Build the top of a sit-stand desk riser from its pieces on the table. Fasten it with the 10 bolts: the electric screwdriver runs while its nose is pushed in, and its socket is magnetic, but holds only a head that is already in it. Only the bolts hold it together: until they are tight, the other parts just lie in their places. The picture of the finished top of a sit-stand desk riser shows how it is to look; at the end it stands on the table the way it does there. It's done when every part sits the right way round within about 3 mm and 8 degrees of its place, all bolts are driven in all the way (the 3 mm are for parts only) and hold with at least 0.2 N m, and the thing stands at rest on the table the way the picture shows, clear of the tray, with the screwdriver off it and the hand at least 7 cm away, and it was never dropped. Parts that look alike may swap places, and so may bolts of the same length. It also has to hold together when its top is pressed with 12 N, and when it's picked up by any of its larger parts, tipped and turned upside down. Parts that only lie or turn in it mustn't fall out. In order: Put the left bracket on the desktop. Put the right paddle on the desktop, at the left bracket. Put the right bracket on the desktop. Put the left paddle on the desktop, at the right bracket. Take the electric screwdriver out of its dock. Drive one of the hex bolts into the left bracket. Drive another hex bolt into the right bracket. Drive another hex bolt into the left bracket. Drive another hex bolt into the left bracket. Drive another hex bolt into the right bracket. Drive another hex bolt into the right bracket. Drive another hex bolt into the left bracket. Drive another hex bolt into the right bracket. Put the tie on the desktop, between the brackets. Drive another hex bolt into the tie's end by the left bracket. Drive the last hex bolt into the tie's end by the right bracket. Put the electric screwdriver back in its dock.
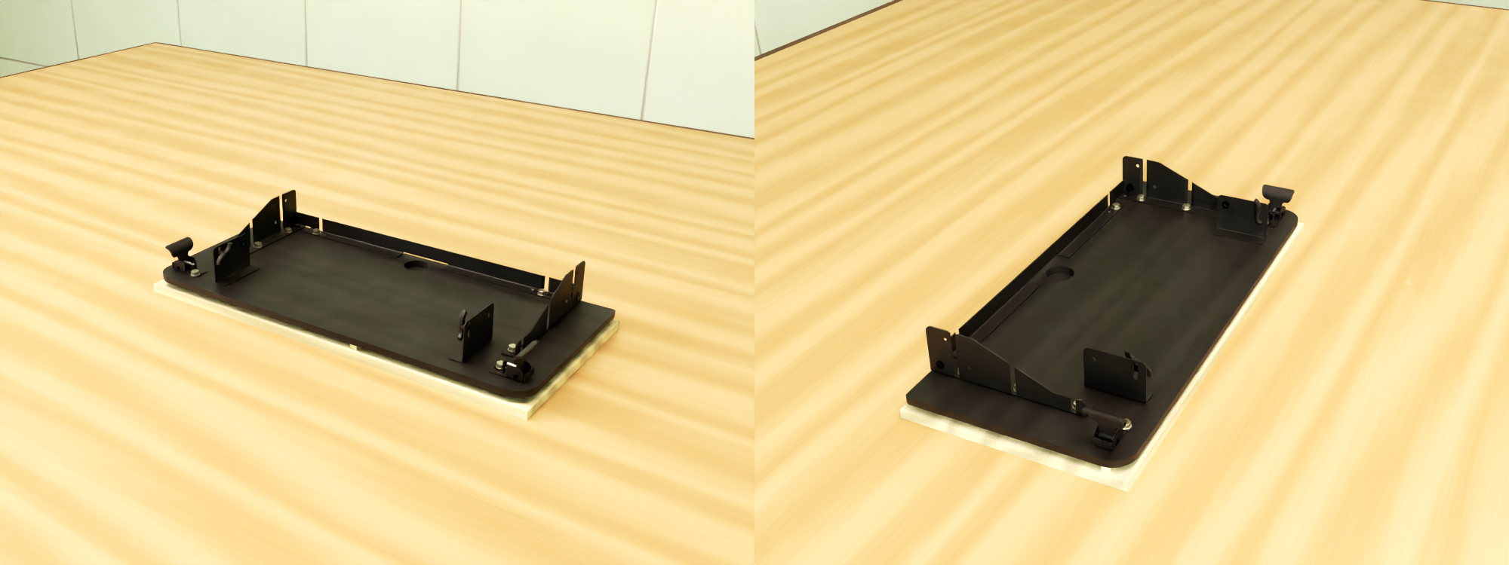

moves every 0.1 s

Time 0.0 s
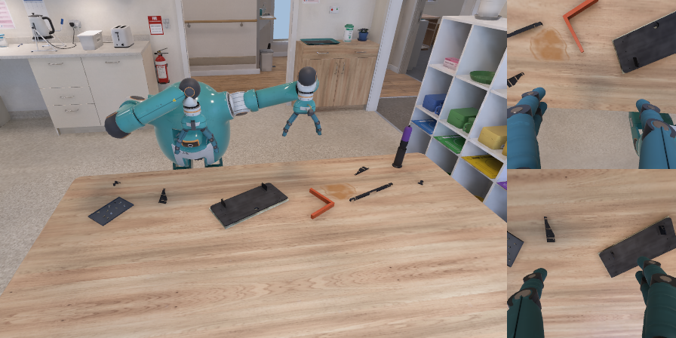C533 R446640501500600500599500513126t500425646i512574647m488574647e379614499 L551640539500600500401500486126t500575645i512426647m488426647e561615605

hold
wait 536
R495507501e492501499
R489516502500501499500e480502497 Le500500500
R480527502500501498500e466501497
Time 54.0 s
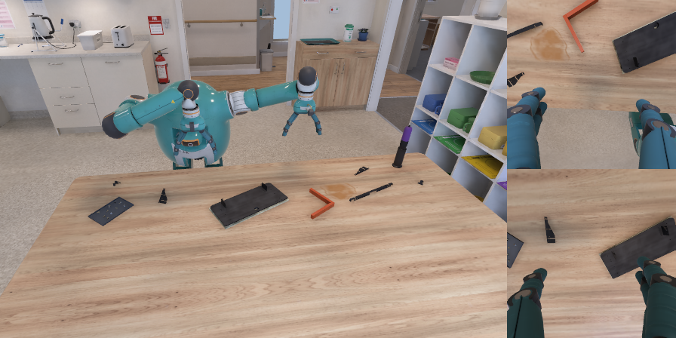C533 R444643502501600499599499513126t500425646i512574647m488574647e375614498 L551640539500600500401500486126t500575645i512426647m488426647e561614605

R474536503501502497500e455500498 Le500503499
R471538504501502496500e452504500
R469541504501503496500
R471539503500503495500
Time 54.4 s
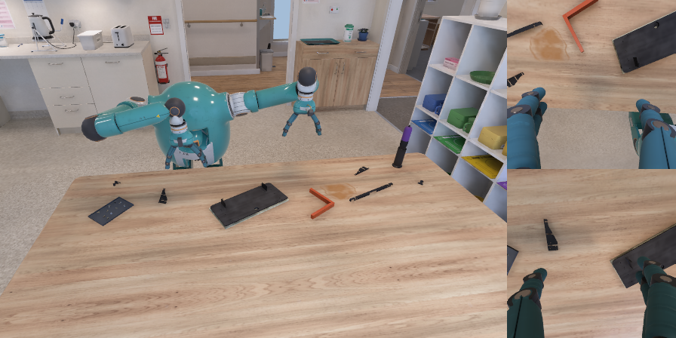C533 R432659503506600500599494510126t500425646i512574647m488574647e356618498 L551640539500600500401500486126t500575645i512426647m488426647e561616605

R472542503501503495500
R473543503501503496500
R475544502501502497500
R483540502501501497500
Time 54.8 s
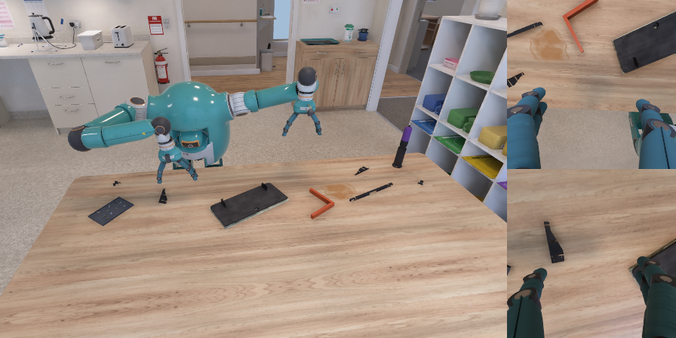C533 R421678504512599500599488506126t500425646i512574647m488574647e339630500 L551640539500600500401500486126t500575645i512426647m488426647e561616605

R491534502
R497525501
R500517500
R501509500
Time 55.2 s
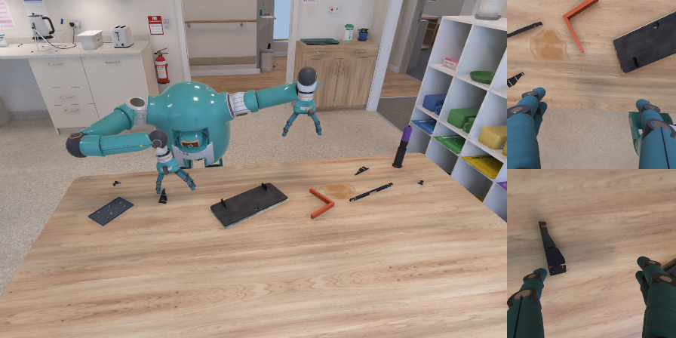C533 R418689505514599501599486505126t500425646i512574647m488574647e336637502 L551640539500600500401500486126t500575645i512426647m488426647e561616605

hold
hold
R500500500
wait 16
R500501500
R500503500
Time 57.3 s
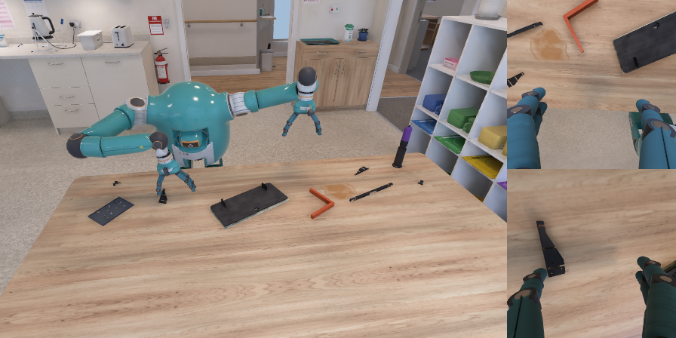C533 R418690505514599501599486505126t500425646i512574647m488574647e336637502 L551640539500600500401500486126t500575645i512426647m488426647e561616605

R500505500
R501505500
R501505500
R500505499
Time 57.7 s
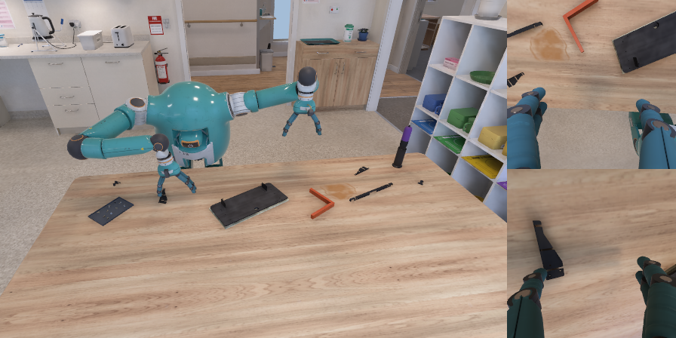C533 R419693505514599501599486505126t500425646i512574647m488574647e336638502 L551640539500600500401500486126t500575645i512426647m488426647e561616605

R500505499
R501504500
R501504500
R500503500
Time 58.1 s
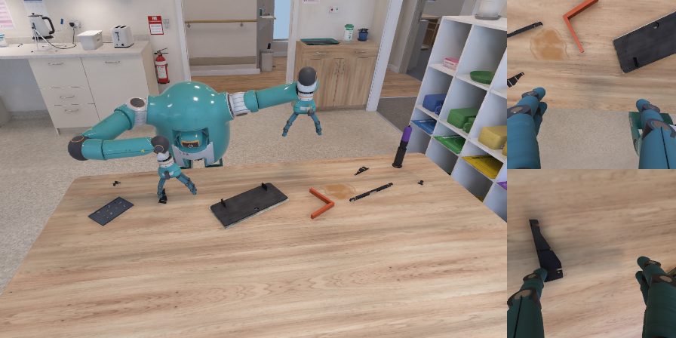C533 R419694505514599501599486505126t500425646i512574647m488574647e336639502 L551640539500600500401500486126t500575645i512426647m488426647e561616605

R500503500
R500503500
R500503500
R500503500
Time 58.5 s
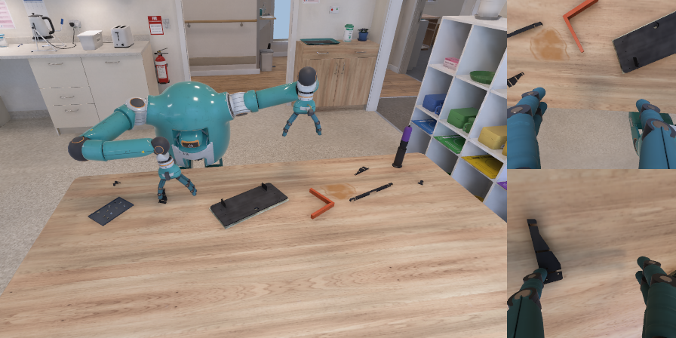C533 R419696505514599501599486505126t500425646i512574647m488574647e336640502 L551640539500600500401500486126t500575645i512426647m488426647e561616605

R500503500
R500503500500501500500
R500500500500500500500
hold
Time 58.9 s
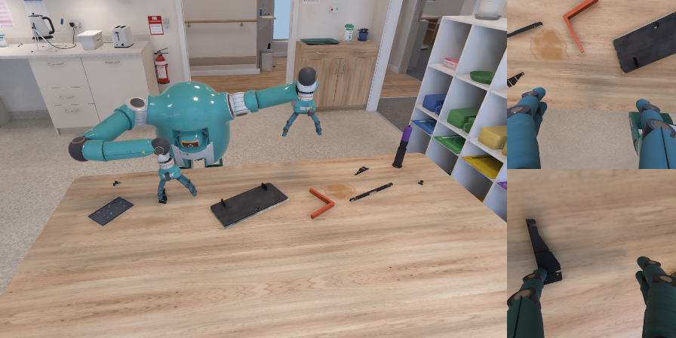C533 R419696505513599501599487505126t500425645i512574647m488574647e336641502 L551640539500600500401500486126t500575645i512426647m488426647e561616605

hold
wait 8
R499502500
R499503500
R497502500500501500500
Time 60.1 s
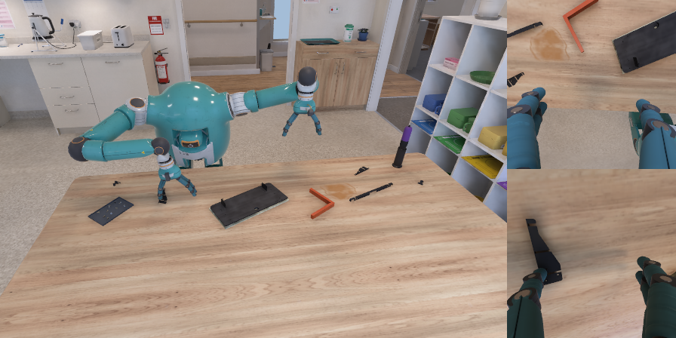C533 R419696505514599501599486505126t500425645i512574647m488574647e336641502 L551640539500600500401500486126t500575645i512426647m488426647e561615605

R496502500
R495502500
R495502500
R496503500
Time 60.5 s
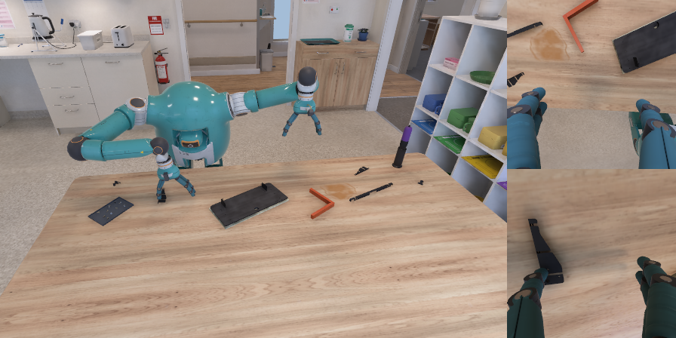C533 R417696504513599500599487504126t500426646i512574647m488574647e335640503 L551640539500600500401500486126t500575645i512426647m488426647e561615605

R496503500t500498499
R496504500
R496504500
R496503500
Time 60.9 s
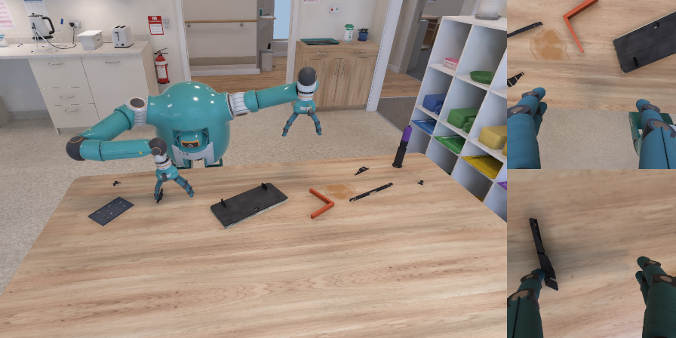C533 R415697504513599500599487504126t500422644i512574647m488574647e333640503 L551640539500600500401500486126t500575645i512426647m488426647e561616605

R497503500t500502501
R497502500
R497502500t500503502
R497501500
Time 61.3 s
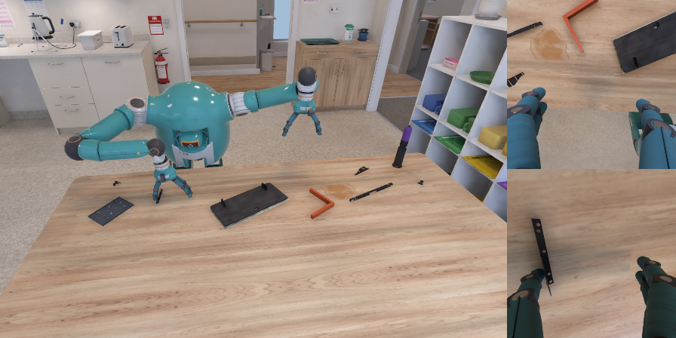C533 R414698504513599501599487504126t500423645i512574647m488574647e331641504 L551640539500600500401500486126t500575645i512426647m488426647e561616605

R497500500t500503502
R497499500t500501500
R496498500
R496497500
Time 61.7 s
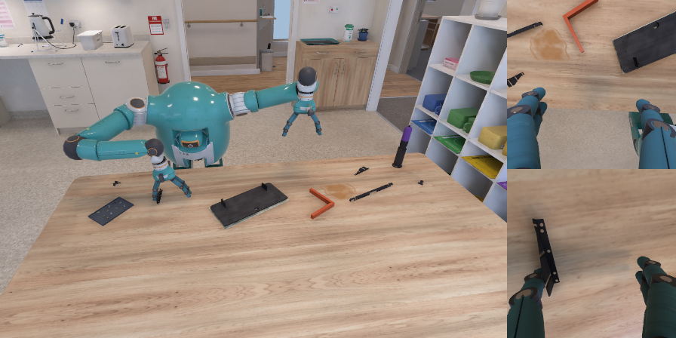C533 R412697504514599501599486504126t500426646i512574647m488574647e330640505 L551640539500600500401500486126t500575645i512426647m488426647e561616605

R496495500
R495491500
R496488499
R498488499
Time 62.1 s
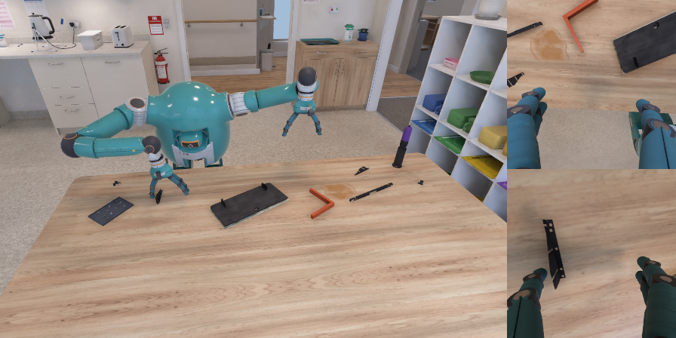C533 R411694504514599501599486504126t500425645i512574647m488574647e328638506 L551640539500600500401500486126t500575645i512426647m488426647e561616605

R498488500t500507500i500494500m500494500
R495487500500499501500t500511501i500492501m500492501
R491488499500498501500t500510503i500493502m500493502
R486493498500497502500t500521504i500484504m500484504
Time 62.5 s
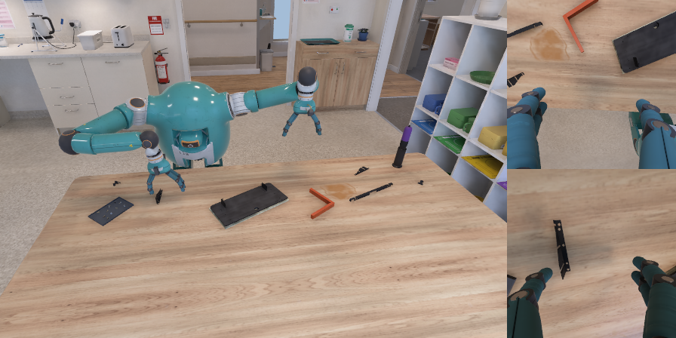C533 R408689504513599501599487506115t500434647i512567648m488567648e326635506 L551640539500600500401500486126t500575645i512426647m488426647e561616605

R482498498500497503500t500521503i500483503m500483503
R481502497499497503500t500530500i500475502m500475502
R482504498500497502500t500518499i500485500m500485500
R485504498500498502500t500518497i500484499m500484499
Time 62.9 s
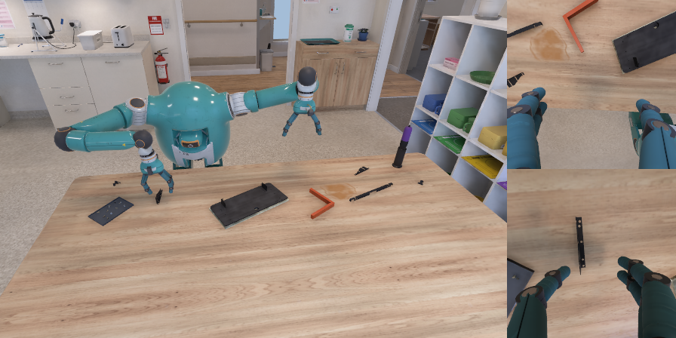C533 R401689503509600501599491511065t500463649i512544651m488544651e321634510 L551640539500600500401500486126t500575645i512426647m488426647e561616605

R489503498t500508496i500491497m500491497
R493502499t500515493i500486495m500486495
R495502499t500536483i500462487m500462487
hold
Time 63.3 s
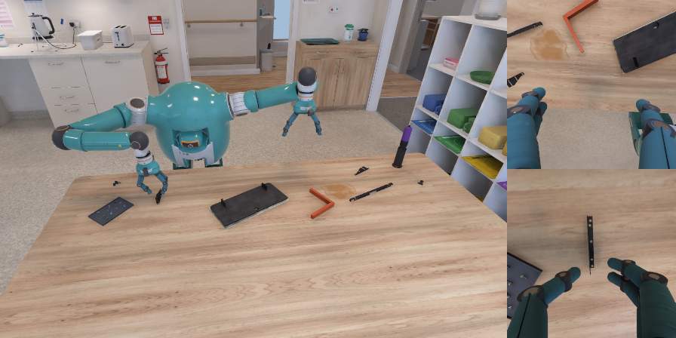C533 R397690502508600501599492511027t500482642i512525646m488525646e318633512 L551640539500600500401500486126t500575645i512426647m488426647e561616605

Rt500523489i500475491m500475491
Rt500511497i500486496m500486496
Ri500490498m500490498
Rt500508499i500490498m500490498
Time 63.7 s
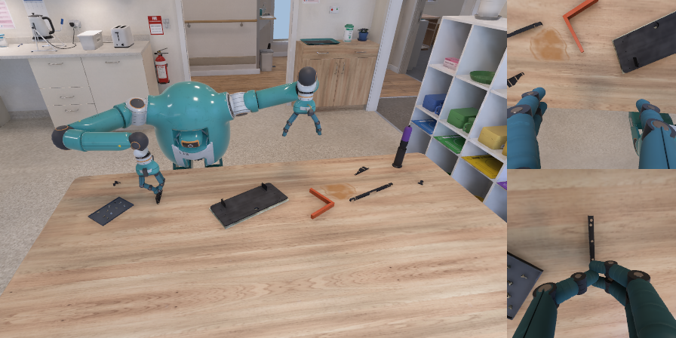C533 R397690502508600501599492511000t500501636i512505641m488505641e318633512 L551640539500600500401500486126t500575645i512426647m488426647e561616605

Rt500509497i500489496m500489496
Rt500485509i500509505m500509505
Rt500485508
hold
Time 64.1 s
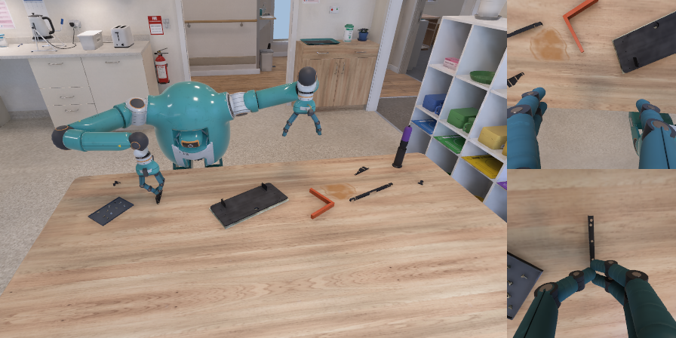C533 R397690502508600501599492511000t500493643i512509645m488509645e318633512 L551640539500600500401500486126t500575645i512426647m488426647e561616605

Rt500493503
Rt500497501
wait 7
R500501500
R500503500
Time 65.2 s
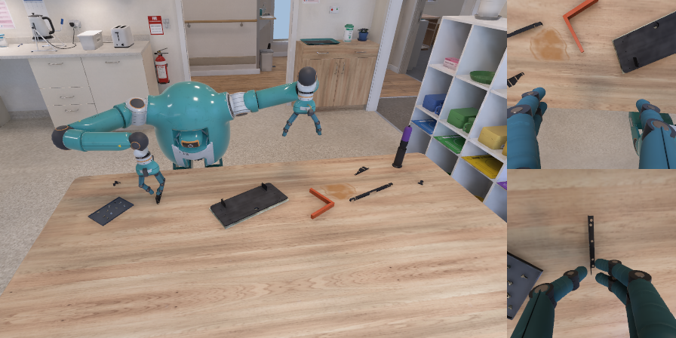C533 R397690502508600500599492511011t500485646i512513646m488513646e318633512 L551640539500600500401500486126t500575645i512426647m488426647e561616605

R500504500
R500505500
R500506501
R500506501
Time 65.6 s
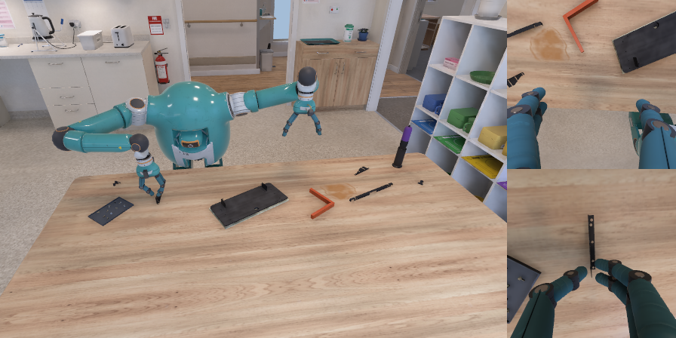C533 R397692502508600501599492511011t500485646i512513646m488513646e318635512 L551640539500600500401500486126t500575645i512426647m488426647e561616605

R500506500500501500500
R500506500
R501505500
R501505500
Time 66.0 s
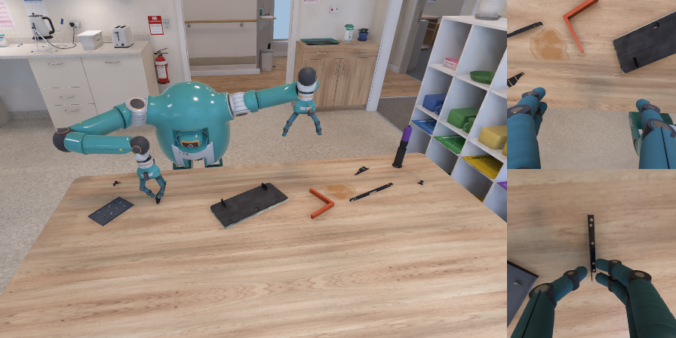C533 R397695503508600500599492510011t500485646i512513646m488513646e318636512 L551640539500600500401500486126t500575645i512426647m488426647e561616605

R500506500
R500505500
R501504500
R501503500
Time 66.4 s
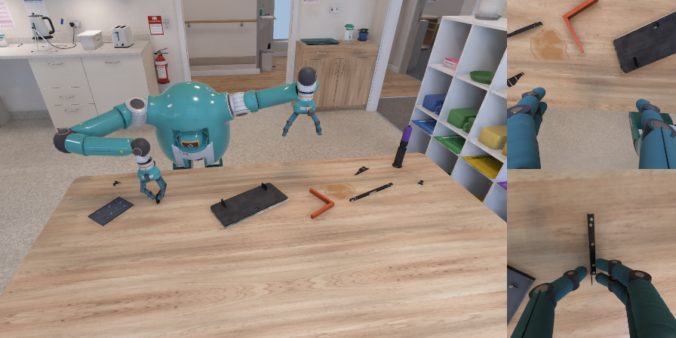C533 R397697503508600501599492510011t500485646i512513646m488513646e318637512 L551640539500600500401500486126t500575645i512426647m488426647e561616605

R500502500
R500501500
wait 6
Rt500503500i500498500m500498500
Rt500505500i500496500m500496500
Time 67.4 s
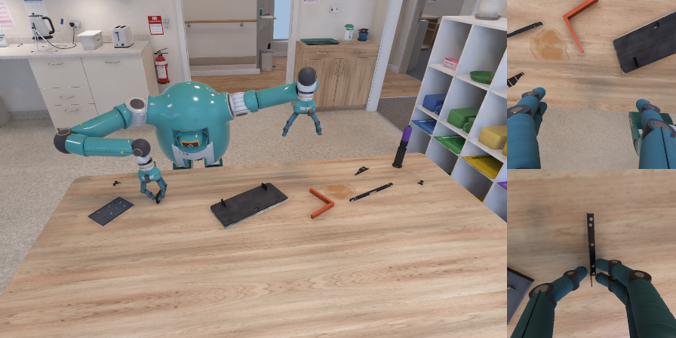C533 R397697503508600500599492510010t500486646i512513646m488513646e318637511 L551640539500600500401500486126t500575645i512426647m488426647e561616605

Rt500505500i500495500m500495500
Rt500505500i500495500m500495500
Rt500505500i500495500m500495500
Rt500505500i500495500m500495500
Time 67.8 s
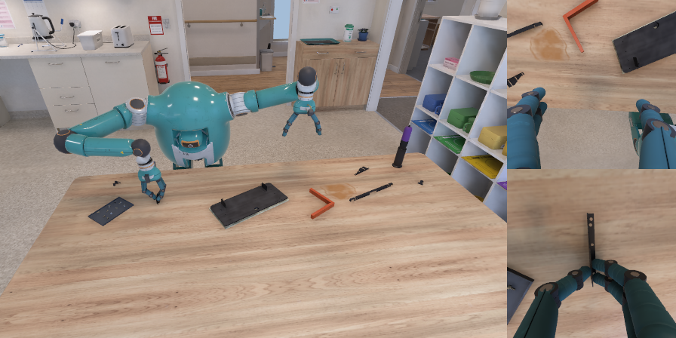C533 R397697503508600500599492510000t500491646i512508647m488508647e318637511 L551640539500600500401500486126t500575645i512426647m488426647e561616605

Rt500510495i500493497m500493497
Rt500520488i500485492m500485492
Rt500530479i500477486m500477486
Rt500528480
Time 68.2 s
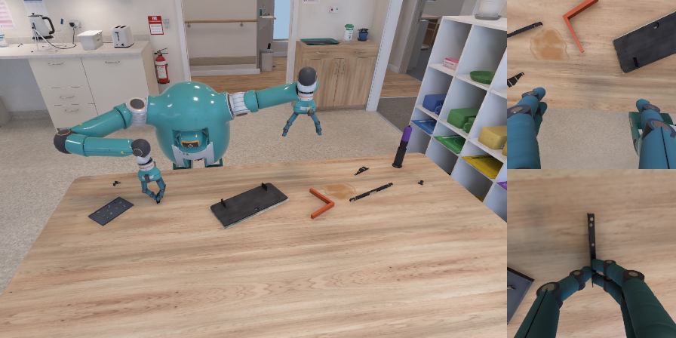C533 R397697502508600500599492510000t500494645i512506646m488506646e318637511 L551640539500600500401500486126t500575645i512426647m488426647e561616605

Rt500529481i500477487m500477487
Rt500528481
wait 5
R500499500
R500493500e501493499
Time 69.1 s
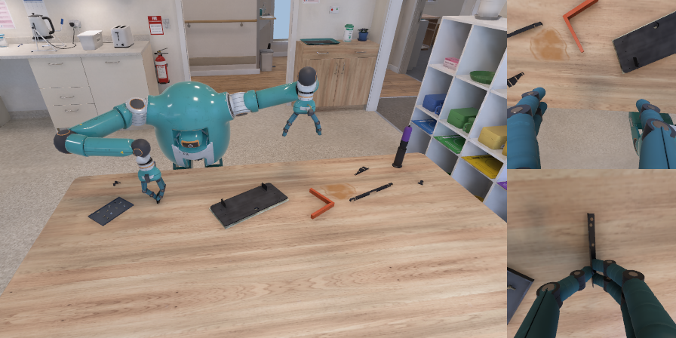C533 R397697503508600501599492510000t500494644i512506646m488506646e318637511 L551640539500600500401500486126t500575645i512426647m488426647e561616605

R500485500
R500476500
R500470500
R500472500
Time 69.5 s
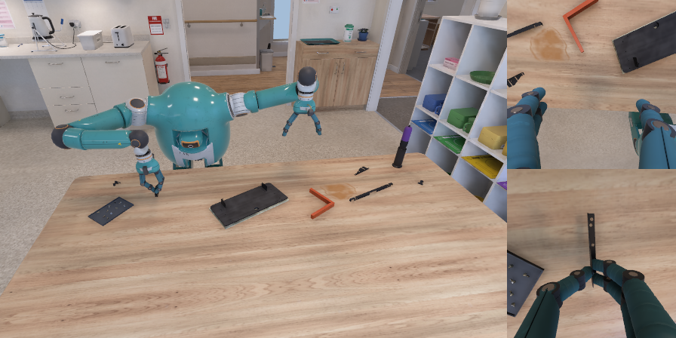C533 R397686503508600500599492510000t500494644i512506646m488506646e318632511 L551640539500600500401500486126t500575645i512426647m488426647e561616605

R500478500
R499485500
R500490500t500528482
R500495500
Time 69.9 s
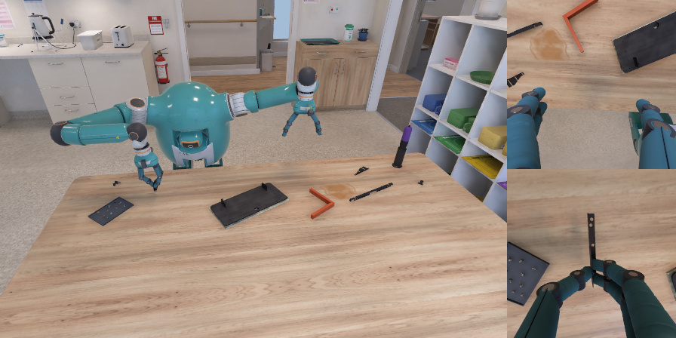C533 R397680503508600500599492510000t500494644i512506646m488506646e318629511 L551640539500600500401500486126t500575645i512426647m488426647e561616605

hold
hold
hold
hold
hold
hold
hold
hold
hold
hold
hold
hold
hold
hold
Ri500476486
hold
hold
Rt500527482m500476486
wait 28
Rt500527483
hold
hold
hold
hold
hold
hold
hold
hold
hold
hold
hold
hold
hold
hold
hold
hold
hold
hold
hold
hold
hold
hold
R501497499
R504489498
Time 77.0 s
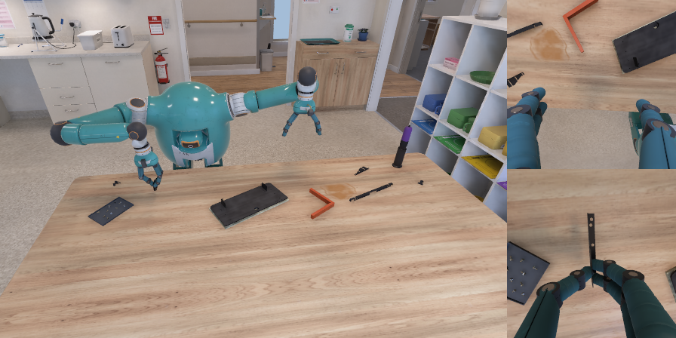C533 R397679502508600501599492510000t500494645i512506646m488506646e319628511 L551640539500600500401500486126t500575645i512426647m488426647e561616605

R511483494500498500500
R526485485500496500500
R539492477500494500500e541500477
R546498474500492500500
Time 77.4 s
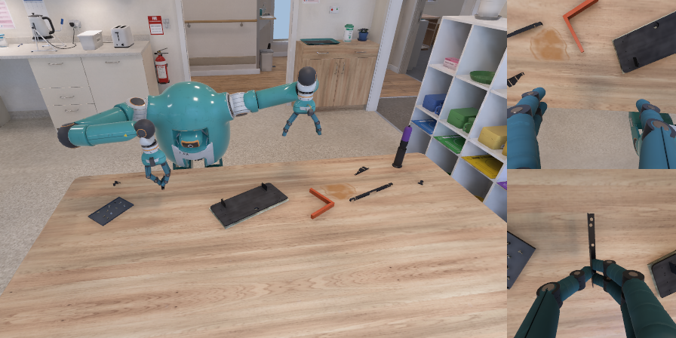C533 R410674495508600501598492517000t500494645i512506646m488506646e329627505 L551640539500600500401500486126t500575645i512426647m488426647e561616605

R546501473500491500500
R545502473500490500500i500475485
R545501473500490500500
R545501473500490499500
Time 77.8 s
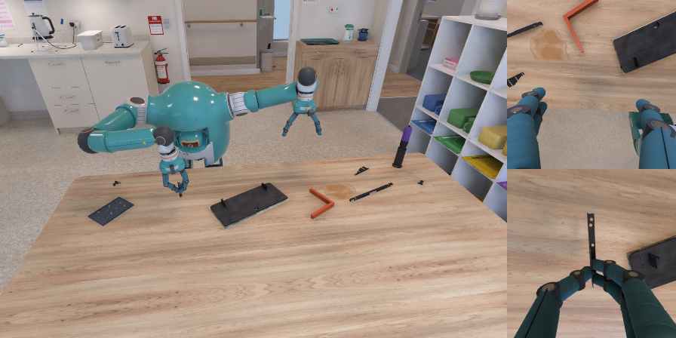C533 R430675484507600504595492531000t500494645i512506646m488506646e351629497 L551640539500600500401500486126t500575645i512426647m488426647e561615605

R545502473500489499500
R545502473499489499500
R545503474499490499500e552495501
R544503474499490499500
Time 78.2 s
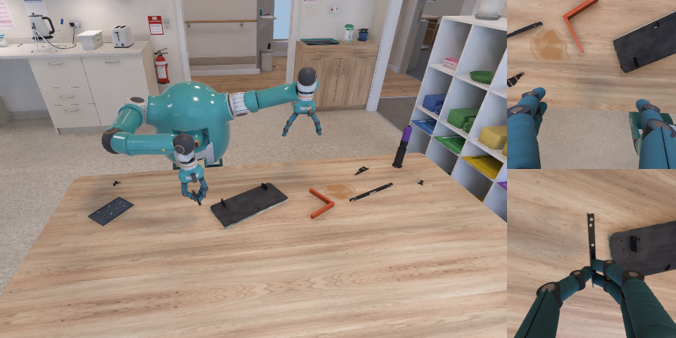C533 R449676472507600506589491546000t500494645i512506646m488506646e373629496 L551640539500600500401500486126t500575645i512426647m488426647e561616605

R542504475499491499500
R536509478499493499500
R531513481499495499500
R525517485499496499500
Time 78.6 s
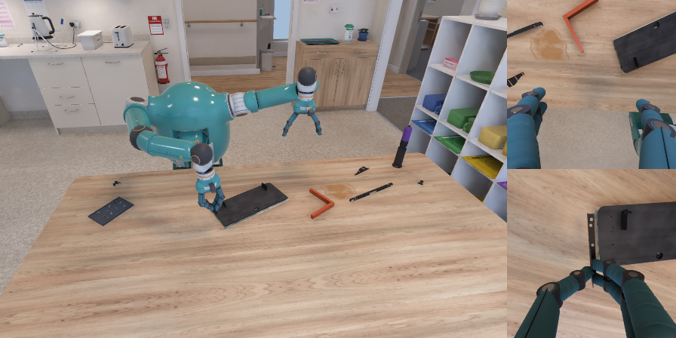C533 R464680464507600507584490554000t500494645i512506646m488506646e397628502 L551640539500600500401500486126t500575645i512426647m488426647e561616605

R516522490499497499500
R507527495499498499500
R502523498
R501515499
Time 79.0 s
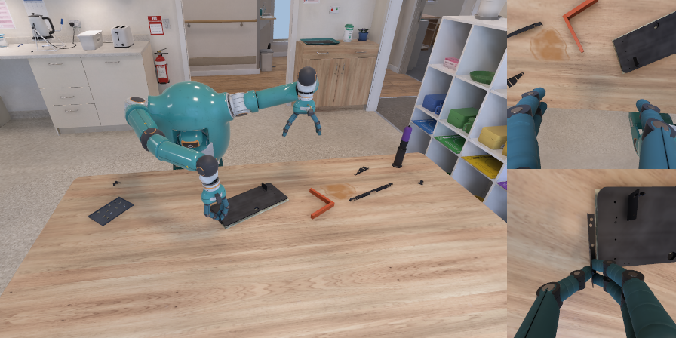C533 R467690462508599506582490556000t500494645i512506646m488506646e405633506 L551640539500600500401500486126t500575645i512426647m488426647e561616605

R500507499t500526483
hold
hold
hold
R500500500
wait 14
Rm500476485
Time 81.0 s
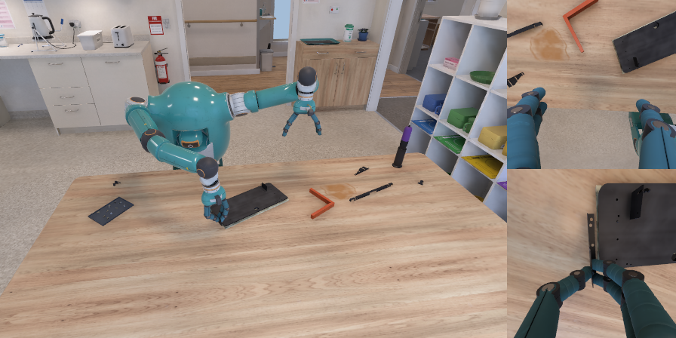C533 R467691462508599506582490556000t500494645i512506646m488506646e405634506 L551640539500600500401500486126t500575645i512426647m488426647e561616605

Rt500526484
hold
Rm500476486
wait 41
Ri500475484
hold
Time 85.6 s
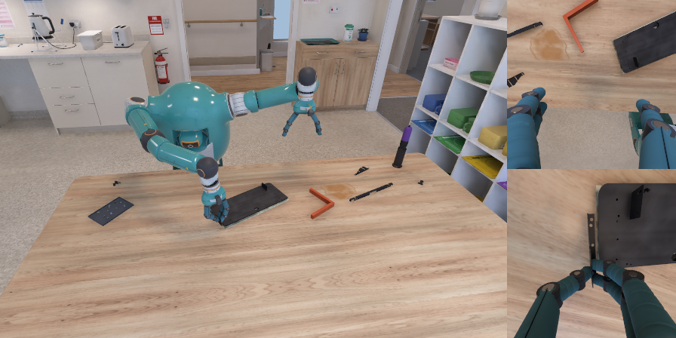C533 R467691462508599506582490556000t500494645i512505646m488505646e405634506 L551640539500600500401500486126t500575645i512426647m488426647e561616605

hold
Ri500475485
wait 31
R503500502
R506500505
R510500508501500500500
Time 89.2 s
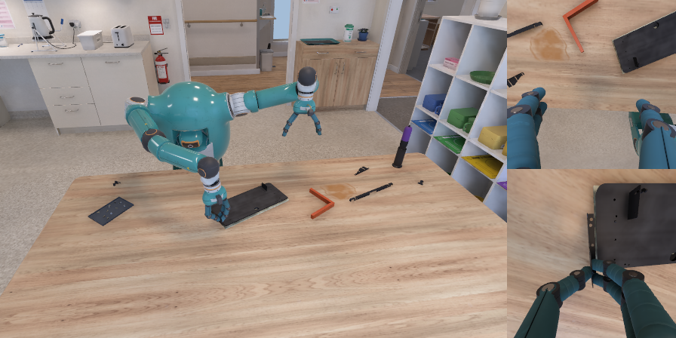C533 R468691463508599506582490556000t500494645i512505646m488505646e405634506 L551640539500600500401500486126t500575645i512426647m488426647e561616605

R512499510
R513500511502500500500
R513501511
R511502509
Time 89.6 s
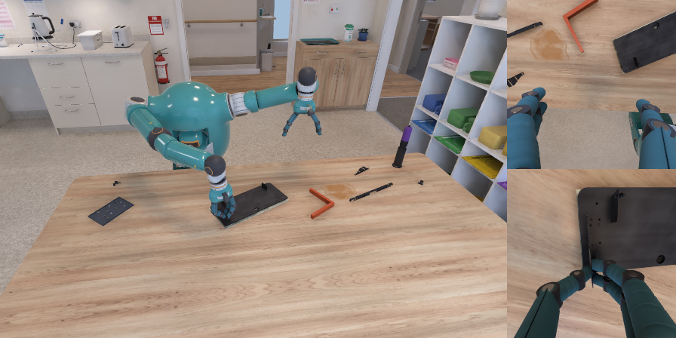C533 R474691468508599508582489556000t500494645i512505646m488505646e411634510 L551640539500600500401500486126t500575645i512426647m488426647e561616605

R507503506
R504504503
R501504501
R500503500
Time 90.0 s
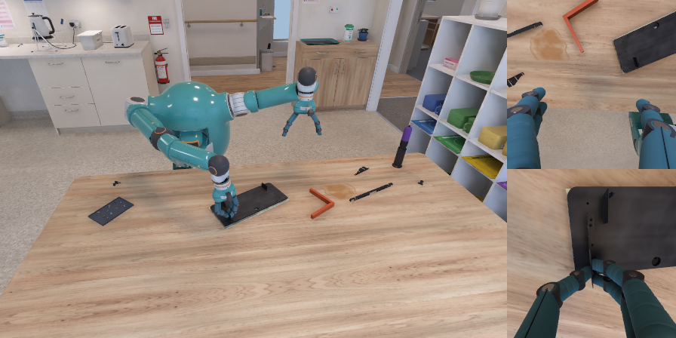C533 R476692469508599508582489556000t500494645i512505646m488505646e412635511 L551640539500600500401500486126t500575645i512426647m488426647e561616605

hold
R500500500501500500500
hold
hold
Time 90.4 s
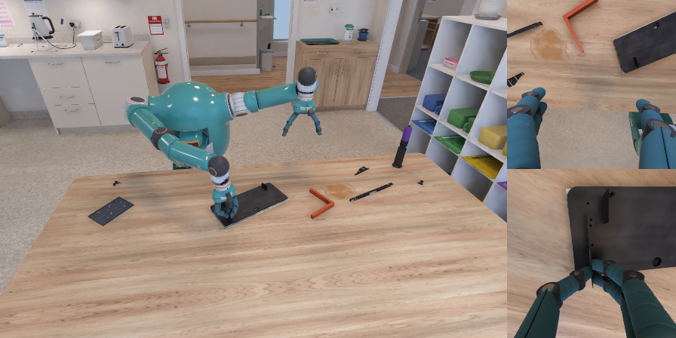C533 R476693469508599509582488556000t500494645i512505646m488505646e413635511 L551640539500600500401500486126t500575645i512426647m488426647e561616605

hold
hold
hold
R500500500
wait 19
R500501500
hold
R500502500
